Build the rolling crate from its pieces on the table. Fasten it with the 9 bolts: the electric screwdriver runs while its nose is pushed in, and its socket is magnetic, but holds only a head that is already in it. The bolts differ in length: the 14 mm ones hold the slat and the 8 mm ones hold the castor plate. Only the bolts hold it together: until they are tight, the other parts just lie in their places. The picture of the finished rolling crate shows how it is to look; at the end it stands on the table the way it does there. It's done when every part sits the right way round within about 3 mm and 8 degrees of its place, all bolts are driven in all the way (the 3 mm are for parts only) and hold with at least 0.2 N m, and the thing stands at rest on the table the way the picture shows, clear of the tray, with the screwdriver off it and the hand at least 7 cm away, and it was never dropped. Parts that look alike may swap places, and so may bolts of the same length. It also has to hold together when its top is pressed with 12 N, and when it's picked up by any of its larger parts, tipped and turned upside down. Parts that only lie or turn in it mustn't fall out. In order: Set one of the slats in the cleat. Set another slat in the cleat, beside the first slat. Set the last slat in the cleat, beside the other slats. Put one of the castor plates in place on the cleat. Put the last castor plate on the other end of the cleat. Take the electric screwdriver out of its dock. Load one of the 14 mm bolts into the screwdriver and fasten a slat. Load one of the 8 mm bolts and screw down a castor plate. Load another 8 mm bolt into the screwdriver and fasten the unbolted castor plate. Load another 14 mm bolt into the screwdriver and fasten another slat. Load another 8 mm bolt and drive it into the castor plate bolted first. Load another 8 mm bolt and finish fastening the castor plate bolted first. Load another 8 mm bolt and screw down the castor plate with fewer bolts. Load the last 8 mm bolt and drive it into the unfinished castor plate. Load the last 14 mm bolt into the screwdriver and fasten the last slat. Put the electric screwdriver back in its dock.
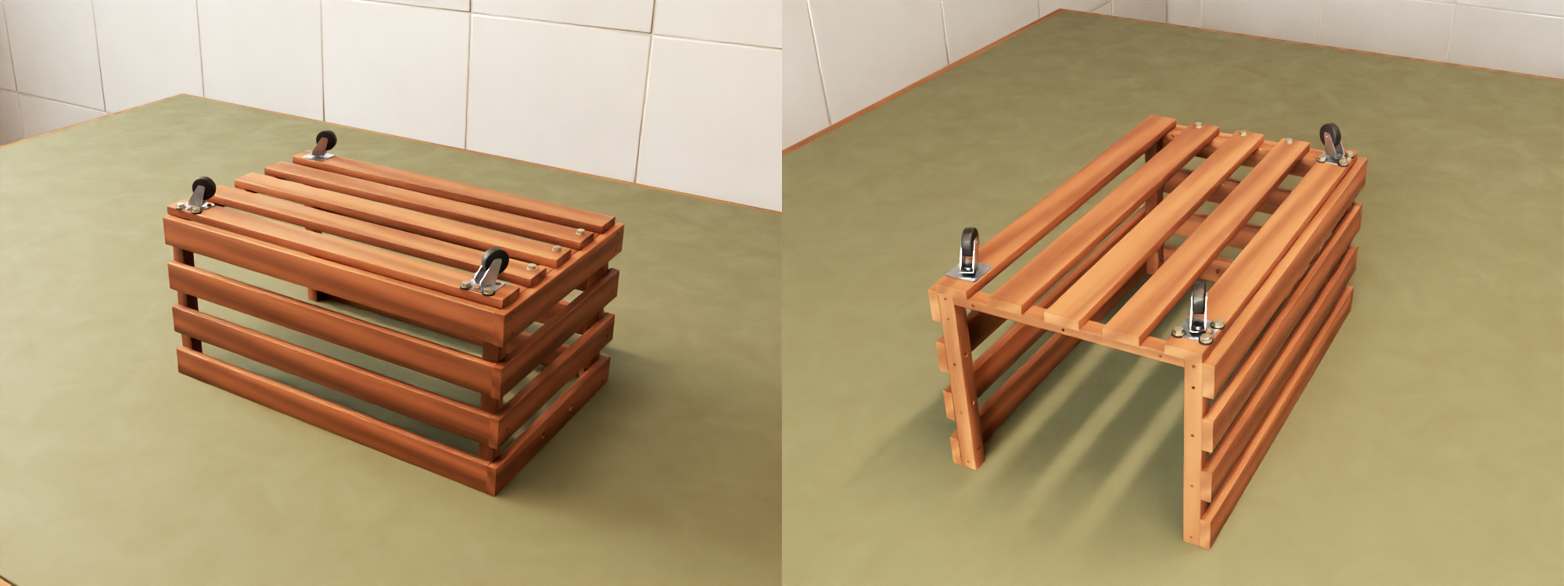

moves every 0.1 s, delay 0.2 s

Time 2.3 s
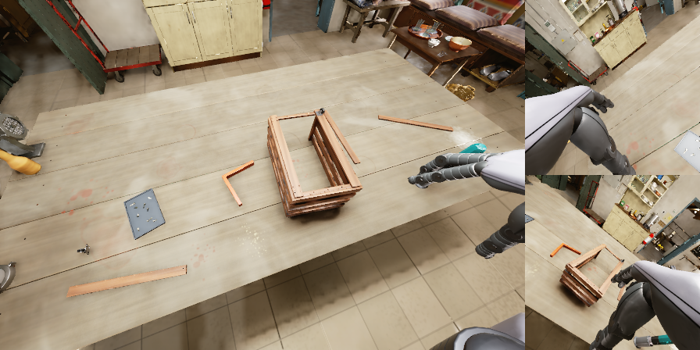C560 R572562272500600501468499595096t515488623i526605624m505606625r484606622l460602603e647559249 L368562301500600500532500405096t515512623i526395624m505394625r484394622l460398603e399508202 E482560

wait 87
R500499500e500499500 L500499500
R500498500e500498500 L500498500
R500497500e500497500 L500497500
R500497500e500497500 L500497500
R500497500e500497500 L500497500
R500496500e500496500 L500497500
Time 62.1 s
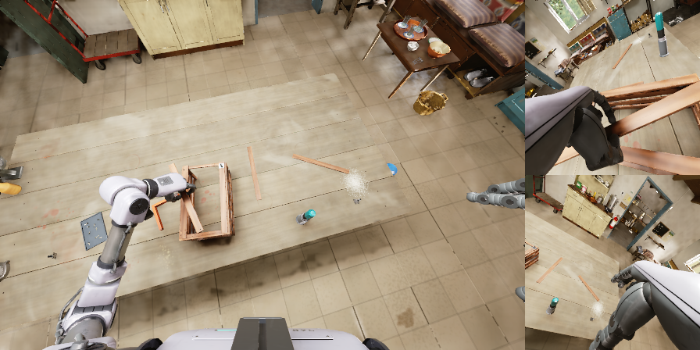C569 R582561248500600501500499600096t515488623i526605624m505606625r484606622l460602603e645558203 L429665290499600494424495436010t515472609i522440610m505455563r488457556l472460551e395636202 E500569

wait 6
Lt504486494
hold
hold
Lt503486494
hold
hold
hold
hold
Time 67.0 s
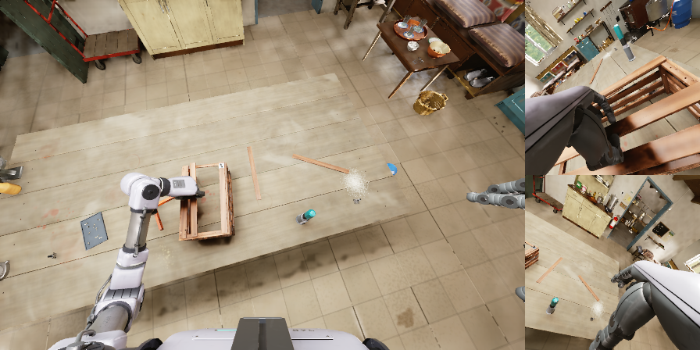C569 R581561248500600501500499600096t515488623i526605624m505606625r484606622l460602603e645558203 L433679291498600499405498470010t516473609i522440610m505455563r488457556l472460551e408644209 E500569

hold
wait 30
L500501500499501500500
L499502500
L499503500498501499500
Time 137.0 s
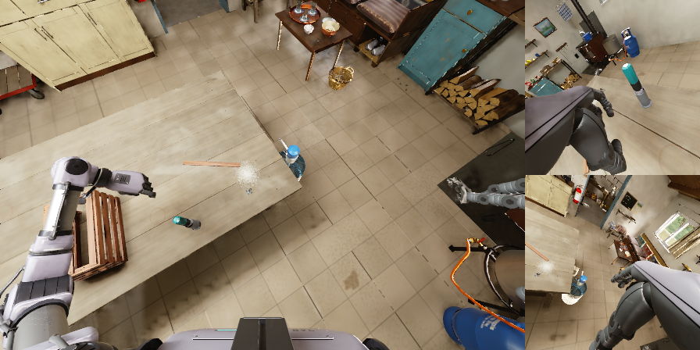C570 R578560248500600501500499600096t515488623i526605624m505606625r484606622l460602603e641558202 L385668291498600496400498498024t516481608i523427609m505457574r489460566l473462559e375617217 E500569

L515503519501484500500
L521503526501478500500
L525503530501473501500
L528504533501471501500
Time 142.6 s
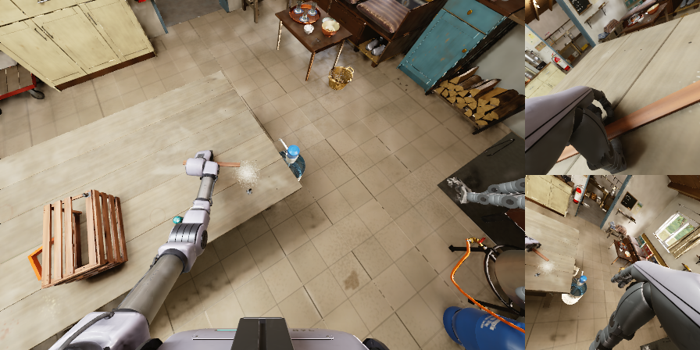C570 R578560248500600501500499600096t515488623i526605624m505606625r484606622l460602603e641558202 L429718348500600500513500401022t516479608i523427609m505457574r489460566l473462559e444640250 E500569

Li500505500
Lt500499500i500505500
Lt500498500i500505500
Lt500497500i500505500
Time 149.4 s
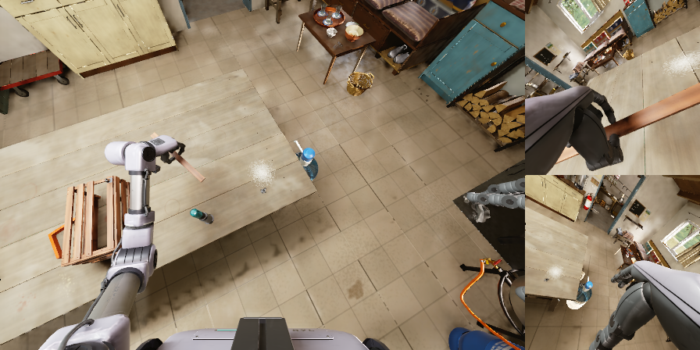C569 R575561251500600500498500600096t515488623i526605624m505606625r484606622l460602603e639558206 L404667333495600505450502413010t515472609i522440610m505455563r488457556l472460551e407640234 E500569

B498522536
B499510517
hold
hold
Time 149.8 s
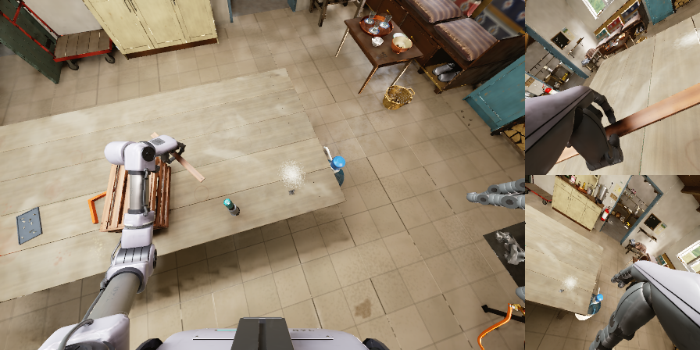C569 R572561253500600500500500600096t515488623i526605624m505606625r484606622l460602603e636558208 L403667338495600506448502415010t515472609i522440610m505455563r488457556l472460551e404639240 E500569

hold
hold
hold
hold
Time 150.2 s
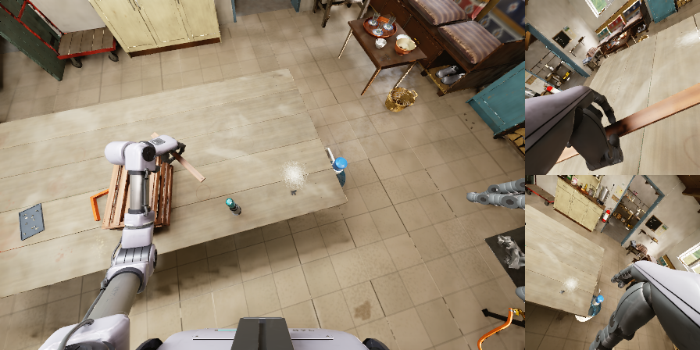C569 R574561253500600501500499600096t515488623i526605624m505606625r484606622l460602603e637559208 L404668337495600505448502414010t515472609i522440610m505455563r488457556l472460551e405641239 E500569

hold
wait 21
L497498498500502500500
L492496494500504500500
L484493488499508500500
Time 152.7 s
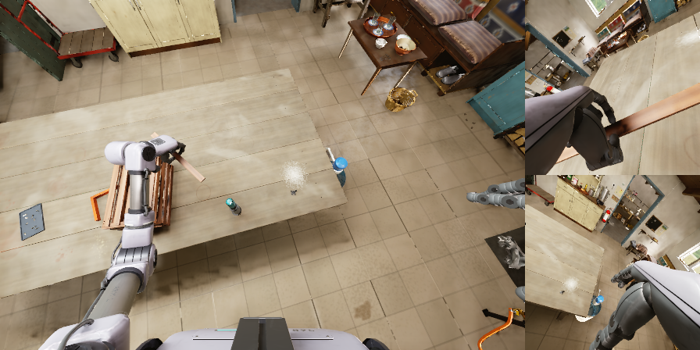C569 R574561253500600501500499600096t515488623i526605624m505606625r484606622l460602603e637559208 L404668337495600505448502415010t515472609i522440610m505455563r488457556l472460551e405641239 E500569

L477490483498512500500
L469488479498516499500
L462489475497519499500
L458493472497521499500
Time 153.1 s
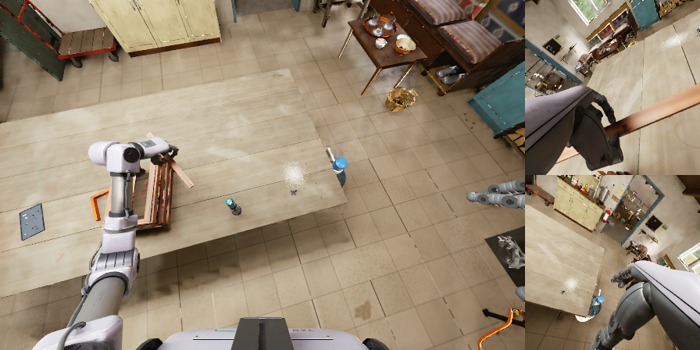C569 R574561253500600501499499600096t515488623i526605624m505606625r484606622l460602603e637559208 L397665332495600505437501423010t515472609i522440610m505455563r488457556l472460551e396637236 E500569

L459498471497521499500
L460504470497521499500
L461510472497520499500
L467519476498517499500
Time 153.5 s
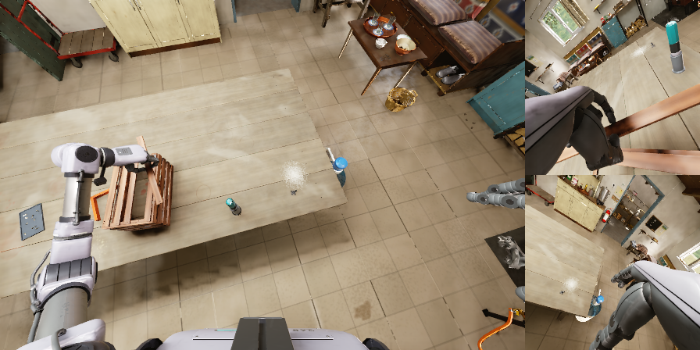C569 R574561253500600501499499600096t515488623i526605624m505606625r484606622l460602603e637559208 L380662319497600502416498445010t515472609i522440610m505455563r488457556l472460551e378624230 E500569

L475526482498513500500
L484529487498509500500
L491527493499505500500
L496520497
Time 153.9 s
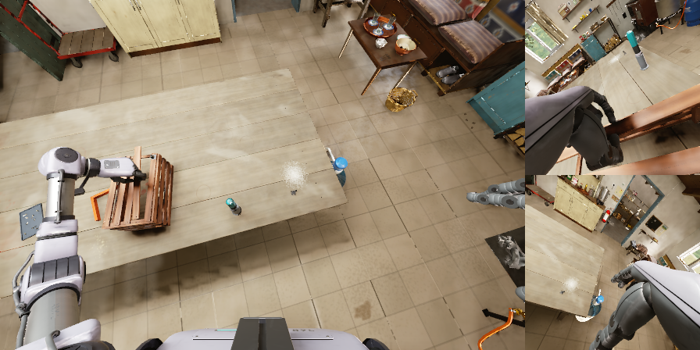C569 R574561253500600501500499600096t515488623i526605624m505606625r484606622l460602603e637559208 L367671310498600500406498466010t515472609i522440610m505455563r488457556l472460551e374619231 E500569

L499514498500501501500
L500508500
L500505500
hold
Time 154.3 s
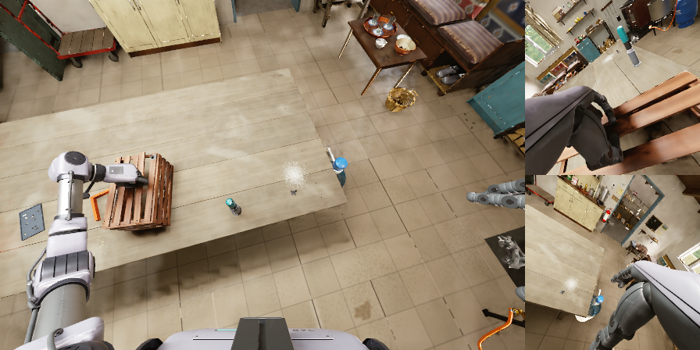C569 R574561253500600501500499600096t515488623i526605624m505606625r484606622l460602603e637559208 L366679308498600499405498469010t515472609i522440610m505455563r488457556l472460551e377621233 E500569

L499500500
hold
hold
hold
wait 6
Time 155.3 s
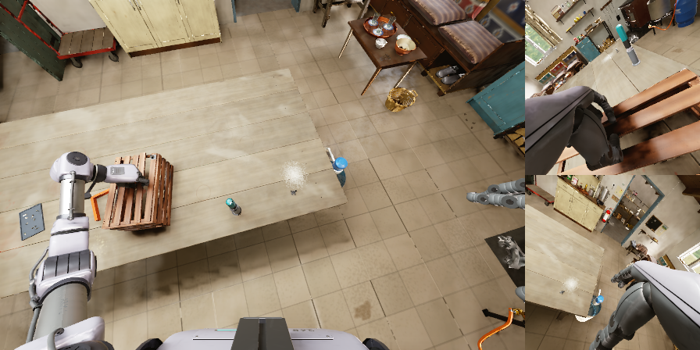C569 R574561253500600501500499600096t515488623i526605624m505606625r484606622l460602603e637559208 L365680308498600499405498469010t515472609i522440610m505455563r488457556l472460551e378622234 E500569

hold
hold
hold
hold
Lt503486494
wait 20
L500501501498500499500
L500501501496501498500
L500501502
L500502501
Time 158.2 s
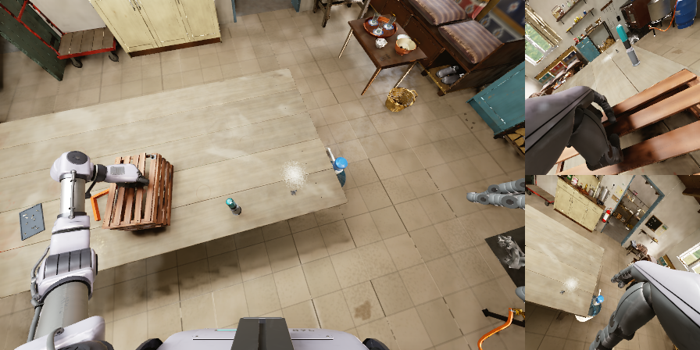C569 R574561253500600501500499600096t515488623i526605624m505606625r484606622l460602603e637559208 L365680309499600497405498469010t516472609i522440610m505455563r488457556l472460551e378622235 E500569

L500502499
L501502499
L500502500
L500502500
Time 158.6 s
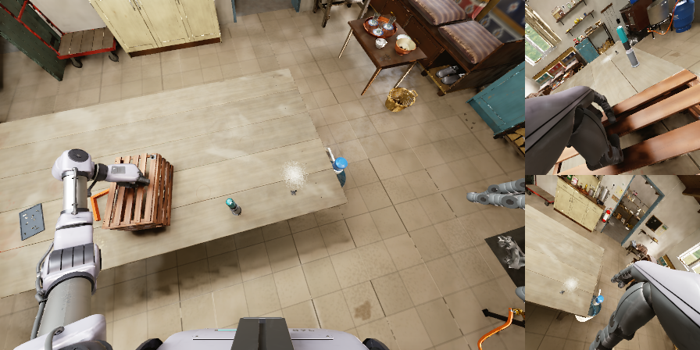C569 R574561253500600501500499600096t515488623i526605624m505606625r484606622l460602603e637559208 L366681309500600496405499470010t516472609i522440610m505455563r488457556l472460551e380622237 E500569

hold
L500501500
hold
hold
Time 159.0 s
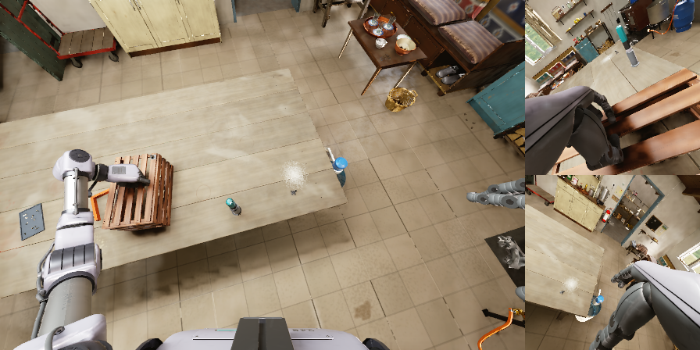C569 R574561253500600501500499600096t515488623i526605624m505606625r484606622l460602603e637559208 L365682309500600496405498470010t516472609i522440610m505455563r488457556l472460551e380622238 E500569

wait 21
L500501500500501500500
hold
hold
hold
hold
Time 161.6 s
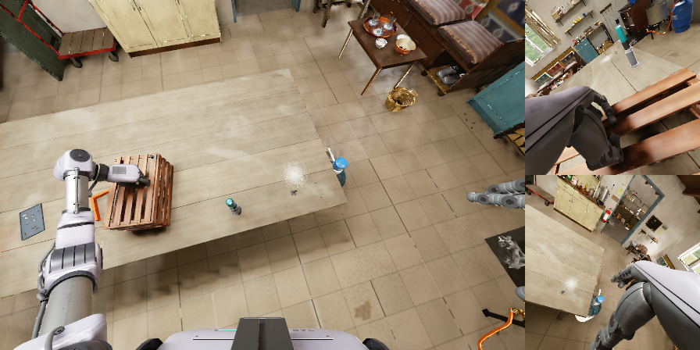C569 R574561253500600501499499600096t515488623i526605624m505606625r484606622l460602603e637559208 L365682309500600496404498471010t516472609i522440610m505455563r488457556l472460551e380622238 E500569

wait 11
Li499513492
hold
hold
hold
hold
hold
hold
hold
hold
hold
L499501499501501501500
Li499512493
L500500500500500500500
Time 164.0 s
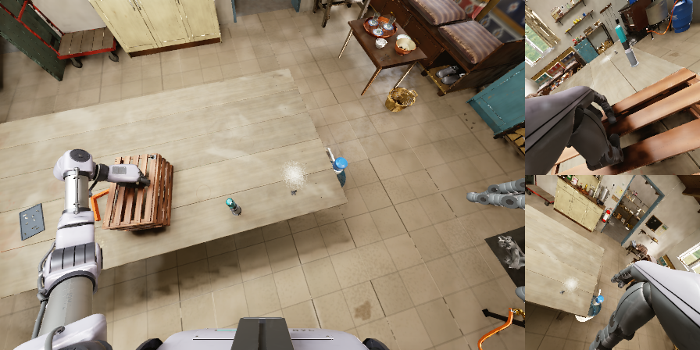C569 R574561253500600501500499600096t515488623i526605624m505606625r484606622l460602603e637559208 L366682309499600496404498471010t516472609i522440610m505455563r488457556l472460551e380622238 E500569

L500500500
L500500500
hold
hold
hold
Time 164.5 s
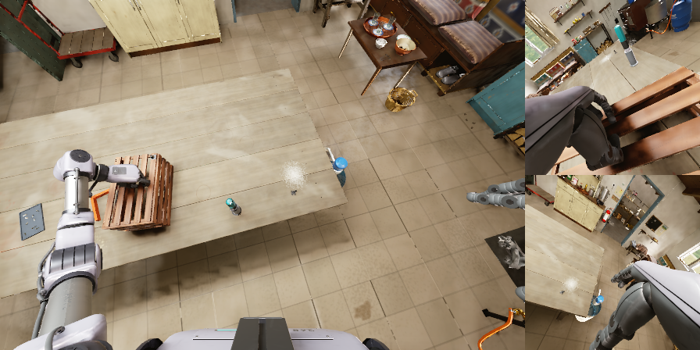C569 R574561253500600501500499600096t515488623i526605624m505606625r484606622l460602603e637559208 L365682308499600496404498471010t516472609i522440610m505455563r488457556l472460551e380622238 E500569

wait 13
Lt503487494
Lt501494498i499506497
Lt500501500i500500501
Li500499500
Lt500501500
Lt500502500i500498500
Lt500504500i501494500m500501505r500502504l500501503
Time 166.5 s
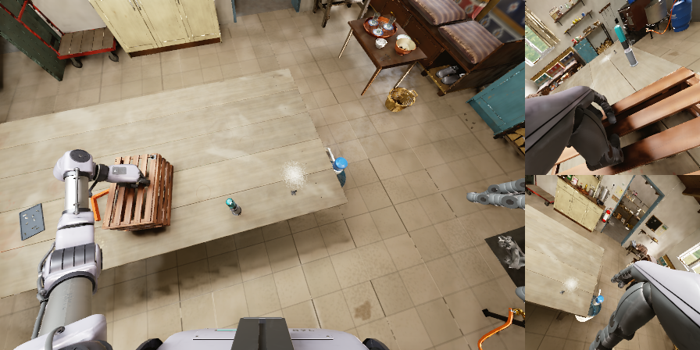C569 R574561253500600501500499600096t515488623i526605624m505606625r484606622l460602603e637559208 L365682308499600496404498471011t516473609i522440610m505455563r488457556l472460551e380622238 E500569

Lt500502499m500500506r500501505l501502505
Lt500500499m500500506r500501505l501502506
Lm500501505r500501505l500501505
Lt500499500m500501504r500502504
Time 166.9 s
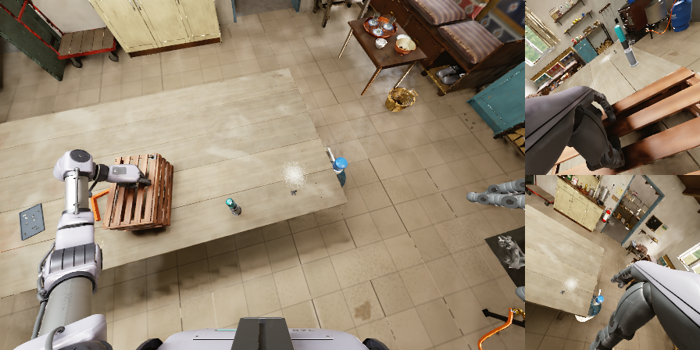C569 R574561253500600501500499600096t515488623i526605624m505606625r484606622l460602603e637559208 L365682308499600496404498471016t516476609i523435610m505455568r488458560l473462555e380622238 E500569

Lm500501503r500501503
Li500499499
L500498500
L500497500i500499500
L500494500m500500501r500500501
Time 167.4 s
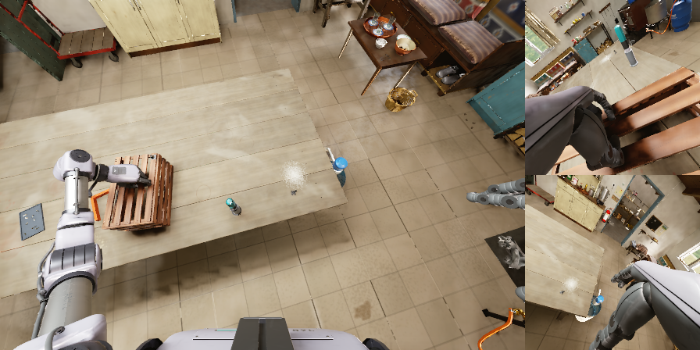C569 R574561253500600501500499600096t515488623i526605624m505606625r484606622l460602603e637559208 L365682308499600496404498471014t516474608i523434610m505456573r489460565l473462558e380622238 E500569

L500492500t500499500l500500501
L499489500i500501500m500500501
L499488500
L500489500
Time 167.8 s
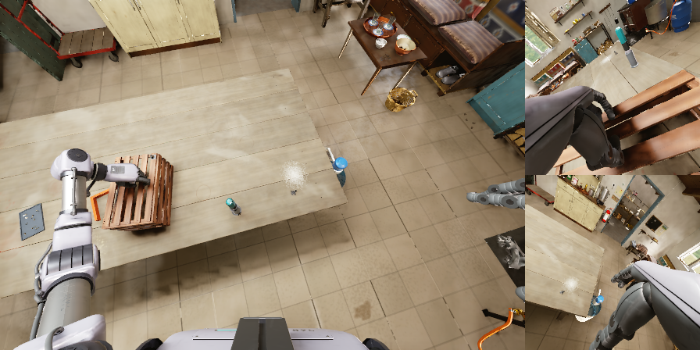C569 R574561253500600501500499600096t515488623i526605624m505606625r484606622l460602603e637559208 L365679309499600496404498471015t516474608i523433610m505456573r489460565l473462559e379622237 E500569

L501492500
L500495500
hold
L500499500
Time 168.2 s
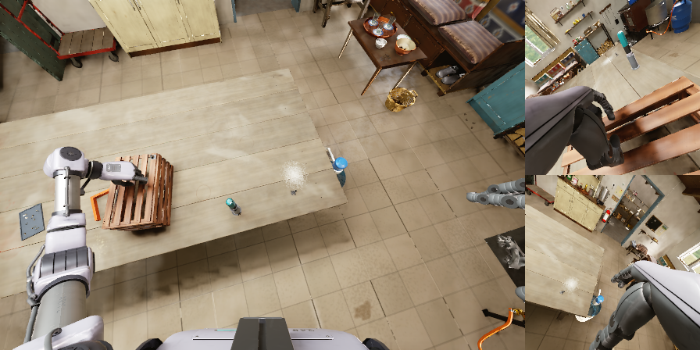C569 R574561253500600501500499600096t515488623i526605624m505606625r484606622l460602603e637559208 L365675308499600496404498471014t516474608i523434610m505456574r489460565l473462559e377620235 E500569

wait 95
Rm500497500
Rm500480498r501487501l501497502
Rm500453483r503461494l505476506
Ri500499500m500444459r505439468l511445493
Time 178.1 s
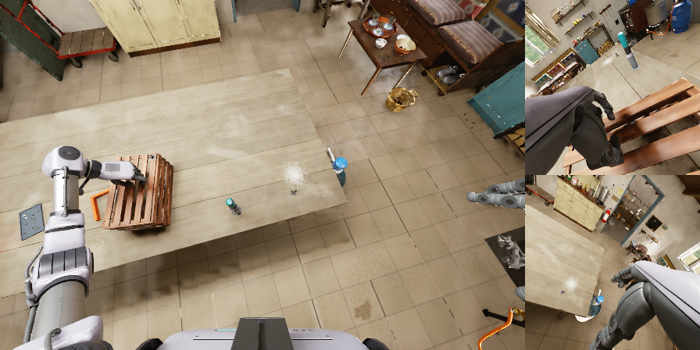C569 R574561253500600501500499600096t515488623i526605624m505606625r484606622l460602603e637559208 L365674308499600496404498471014t516474608i523434610m505456574r489460565l473462559e377620235 E500569

Rm500460454r504449451l512440464
Rm500484467r501475452l507463452
Rl502489466
Rm500500496r500500491
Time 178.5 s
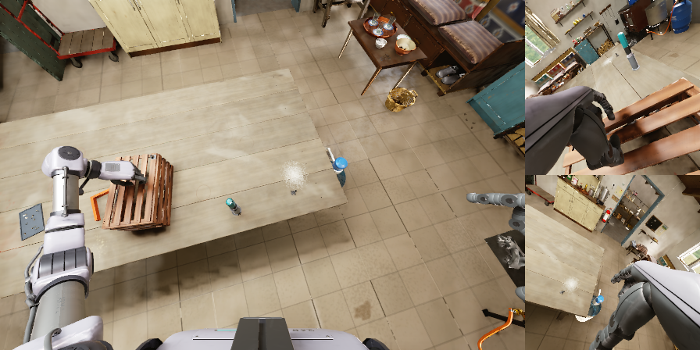C569 R574561253500600501500499600072t515488623i526604625m505546588r489545593l472547596e637559208 L365674308499600496404498471014t516474608i523434610m505456574r489460566l473462559e377620235 E500569

Rr500500498l500501496
Rl500501497
hold
hold
hold
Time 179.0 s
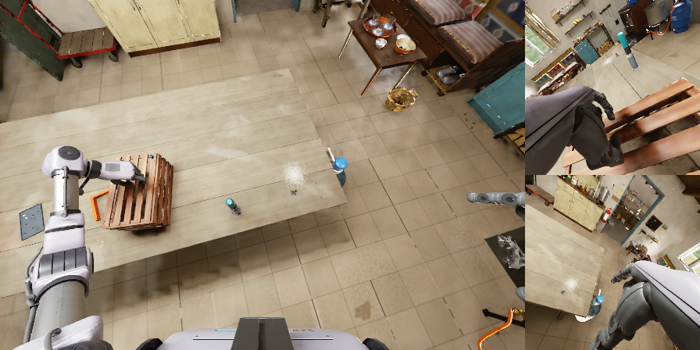C569 R574561253500600501500499600071t515488623i526604624m505544575r489540567l473538560e637559208 L365674308499600496404498471014t516474608i523434610m505456574r489460566l473462559e377620235 E500569

R498500502500500502500
R496501505499500504500
R494501508498501506500
R491502511498502509500
R489503513498502511500
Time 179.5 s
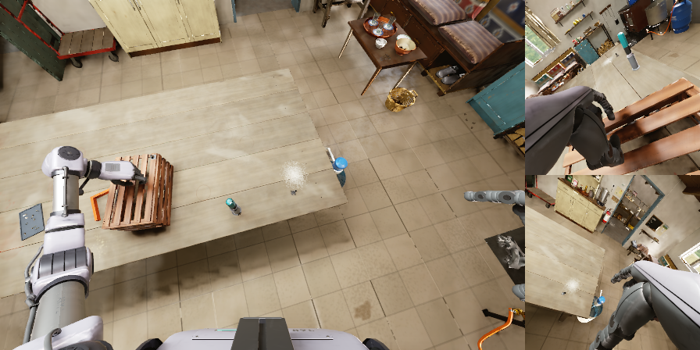C569 R573562254497600500500500600071t515488623i526604624m505544575r489540567l473537560e637560210 L365674309499600496404498471014t516474608i523434610m505456574r489460566l473462559e377620235 E500569

R486503516497502514500
R484504518495503516500e500509514
R482504520493505518500
R481505522492506521500e498515516
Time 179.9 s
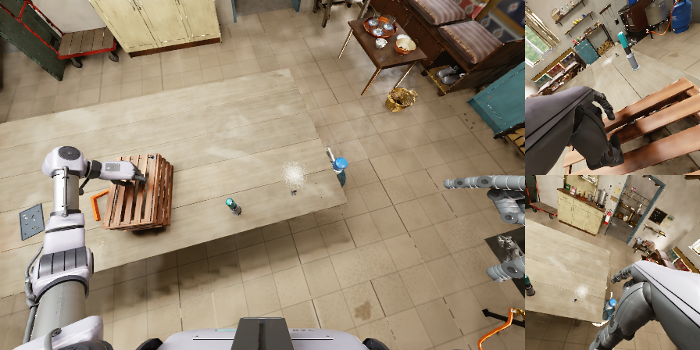C569 R567563259481598496502504600071t515488623i526604624m505544575r489540567l473537560e637564217 L365674308499600496404498471014t516474608i523434610m505456574r489460566l473462559e377620235 E500569

R479506525491507524500
R477507528489508526500
R478510528486510527500
R478511530484512528500
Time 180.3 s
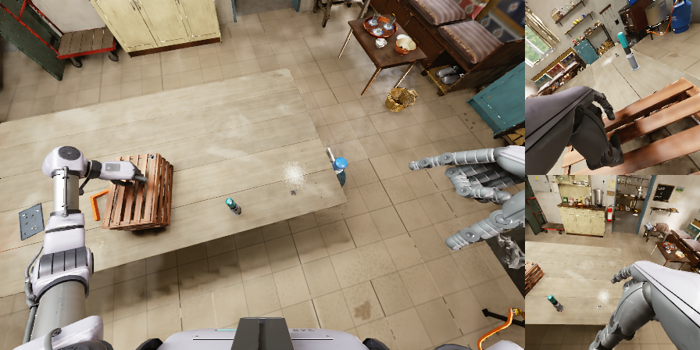C569 R558564268452587487506518598071t515488623i526604624m505544575r489540566l473537560e636570223 L365674309499600496404498471014t516474608i523434610m505456574r489460566l473462559e377620235 E500569

R479513532481514530500
R480517535477516532500
R484521536474518532500
R485526537471520533500
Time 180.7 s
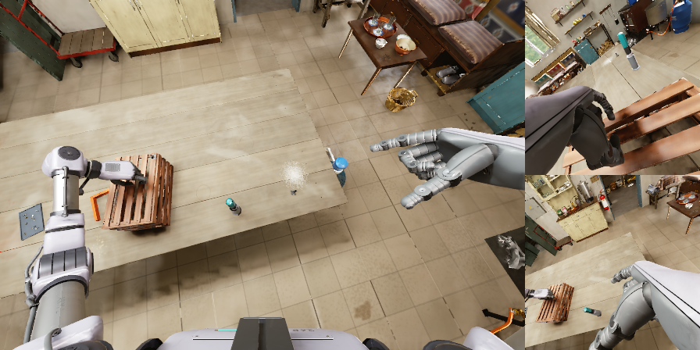C569 R547568281418554481509545589071t515488623i526604624m505544575r489540566l473537560e633585231 L365674309499600496404498471014t516474608i523434610m505456574r489460566l473462559e377620235 E500569

R489531536467521535500
R492535535462523539500
R494533531457523541500 L500500500
R497529526452521545500
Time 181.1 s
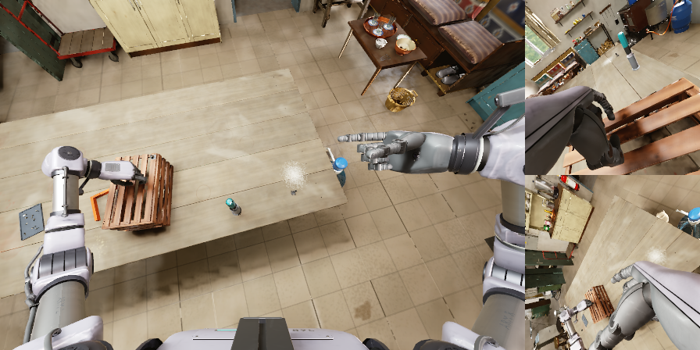C569 R540577297400500495497581558071t515488623i526604624m505544575r489540566l473537560e625606232 L365674309499600496404498471014t516474608i523434610m505456574r489460566l473462559e377620235 E500569

R501521521451518548500
R506514516451514549500
R509510513451509551500
R513508511451505554500
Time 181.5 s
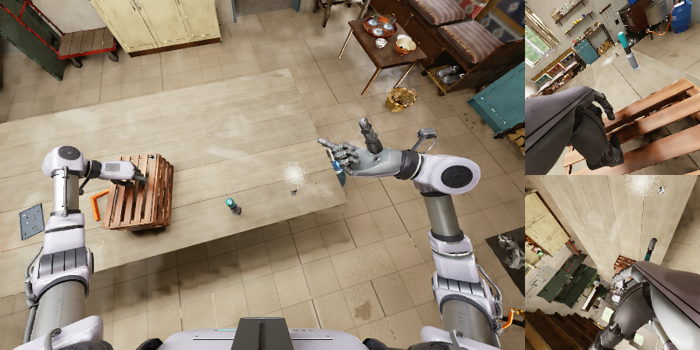C569 R539587310424451542448585504071t515488623i526604624m505544575r489540566l473537560e613627222 L365674309499600496404498471014t516474608i523434610m505456574r489460566l473462559e377620235 E500569

R516508510453502555500
R519510509453499558500
R522514510455497561500
R526519512455496565500
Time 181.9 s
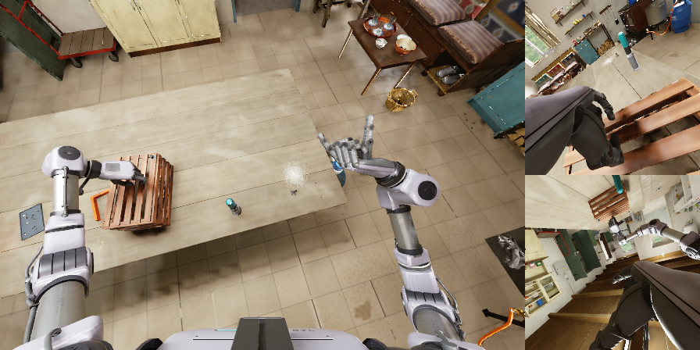C569 R546591317469457585405512471071t515488623i526604624m505544575r489540566l473537560e600639212 L365674309499600496404498471014t516474608i523434610m505456574r489460566l473462559e377620235 E500569

R530527515457497568500
R533534519460502565500
R532540523465508554500
R528540524470512536500
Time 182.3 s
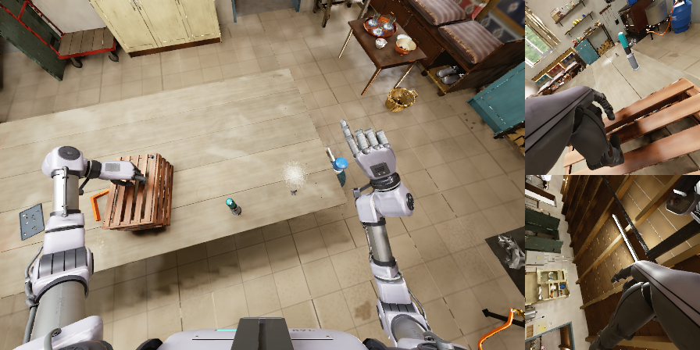C569 R558601323484503599444417493071t515488623i526604624m505544575r489540566l473537560e586647204 L365674309499600496404498471014t516474608i523434610m505456574r489460566l473462559e377620235 E500569

R525539523473513522500
R522537520475513511500
R517535516475512503500
R514533513476509498500
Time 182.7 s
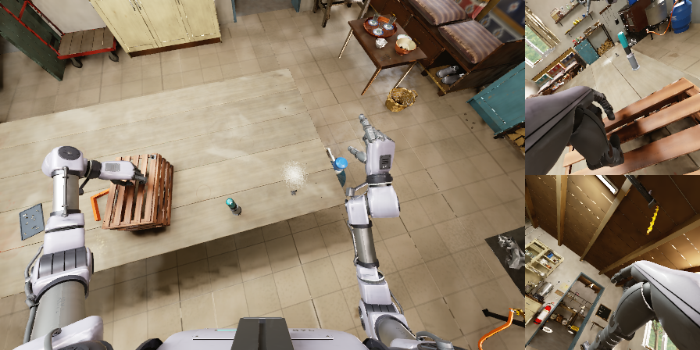C569 R571620332485539591503408540071t515488623i526604624m505544575r489540566l473537560e577650204 L365674309499600496404498471014t516474608i523434610m505456574r489460566l473462559e377620235 E500569

R512530508477506496500
R509529504476504495500
R505527500477502495500
R502525497478500495500
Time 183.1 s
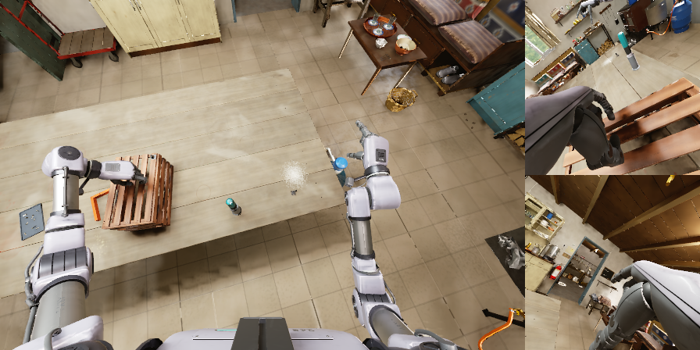C569 R577636337495568573512428568071t515488623i526604624m505544575r489540566l473537560e574651210 L365674309499600496404498471014t516474608i523434610m505456574r489460566l473462559e377620235 E500569

R501522493479498495500
R499520492480497496500
R497518490481496497500
R496514489483495497500
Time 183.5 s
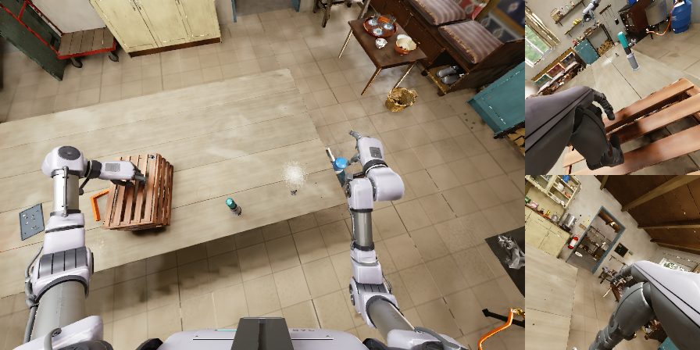C569 R579648335501588548508453588071t515488623i526604624m505544575r489540566l473537560e573651217 L365674309499600496404498471014t516474608i523434610m505456574r489460566l473462559e377620235 E500569

R496511489484495497500
R496510489486495498500
R496508489487495499500
R497506490489495499500
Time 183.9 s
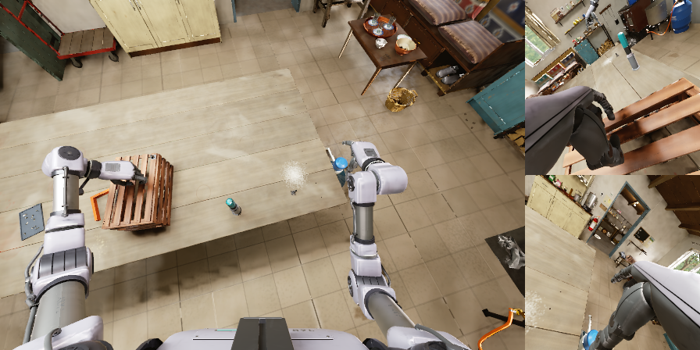C569 R578655329503597524500476597071t515488623i526604624m505544575r489540566l473537560e572650222 L365674309499600496404498471014t516474608i523434610m505456574r489460566l473462559e377620235 E500569

R497504492491495499500
R497504493492496499500
R498503494494497499500
R498502495495497499500
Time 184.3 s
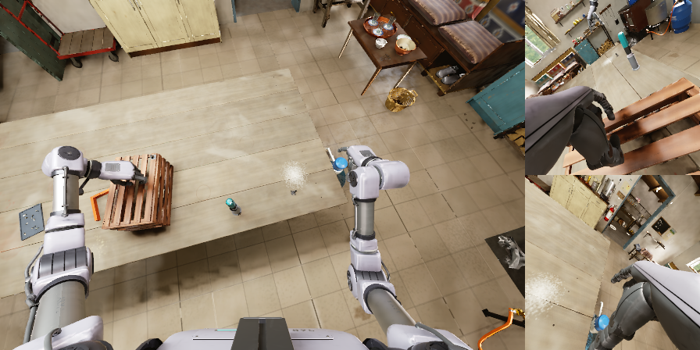C569 R576658324504600508493492599071t515488623i526604624m505544575r489540566l473537560e573650226 L365674309499600496404498471014t516474608i523434610m505456574r489460566l473462559e377620235 E500569

hold
R500500499
hold
hold
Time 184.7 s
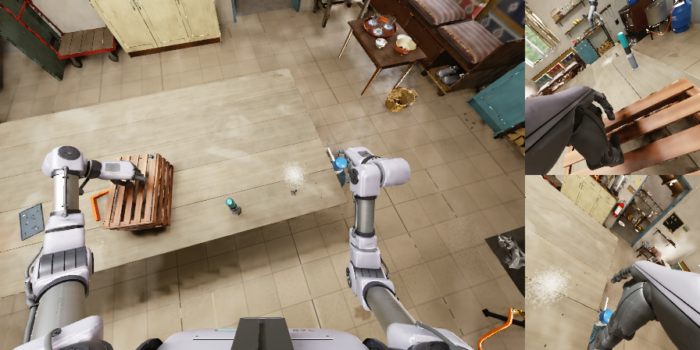C569 R575659322505600501489499599071t515488623i526604624m505544575r489540566l473537560e572650227 L365674309499600496404498471014t516474608i523434610m505456574r489460566l473462559e377620235 E500569

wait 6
R499500500t500502500i499494501 L501499500
R497502500500498500500t500505501i499490501 L505497501500497500500
R495504501500496500500t500508501i499488501 L511494503500492501500
R493507501499494500500t500510501i499489500 L521488505501485501500
